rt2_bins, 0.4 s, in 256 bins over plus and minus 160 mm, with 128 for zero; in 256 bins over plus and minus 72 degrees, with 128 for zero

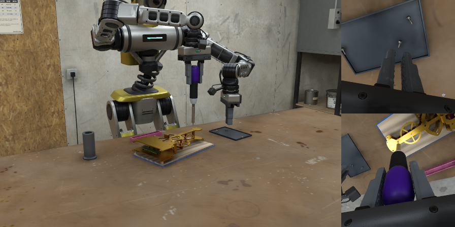R 496 -26 242, 1 0 -100, 0 -100 0, 35. L 439 179 46, 0 0 -100, -94 33 0, 11. Base. Camera 1575 -684 450, -86 45 -25, 46 89 -1

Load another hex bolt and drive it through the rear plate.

0 129 129 124 128 128 128 255 128 128 118 128 128 127 229 128 128 128
